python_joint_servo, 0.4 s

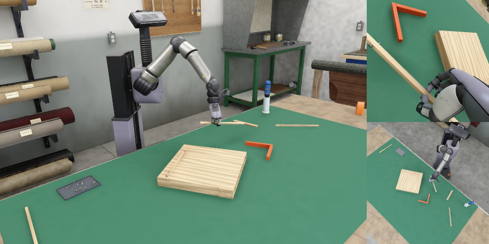R joints 142 -13 -24 108 19 -35 49, 464 -254 96, -10 37 -92, 24 -89 -38, 0, tips 15 31 90, 16 48 91, 5 37 53, -9 36 46. Torso joints 671. Base. Camera 530 -1635 654, -16 92 -37, 99 15 -4
arm.servo_j([2.484, -0.220, -0.413, 1.883, 0.336, -0.602, 0.847])
arm.gripper.move(0.000)
arm.move_thumb(0.015, 0.031, 0.090)
arm.move_index(0.016, 0.048, 0.091)
arm.move_middle(0.005, 0.037, 0.053)
arm.move_ring(-0.009, 0.036, 0.046)
torso.move(0.671)
base.move(0.000, 0.000, 0.000)

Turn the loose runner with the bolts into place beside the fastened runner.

arm.move_thumb(0.016, 0.035, 0.089)
arm.move_index(0.017, 0.043, 0.088)
base.move(0.000, 0.004, -0.052)
